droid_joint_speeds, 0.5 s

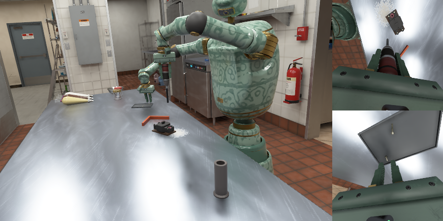R joints 92 70 -117 68 -113 77 -75, 419 -614 33, -14 -18 -97, 81 -58 -1, 17. L joints 121 -1 -101 85 143 -98 5, 432 -75 287, 1 1 -100, 95 -30 0, 34. Torso joints 295. Base. Camera 804 1164 480, -27 -92 -28, -95 30 -8

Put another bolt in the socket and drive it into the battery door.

[-0.05, 0.02, 0.00, 0.05, -0.02, -0.14, -0.19, 0.79, 0.00, 0.00, 0.00, 0.00, 0.00, 0.00, 0.00, 0.79, 0.000, 0.000, 0.000, 0.000]
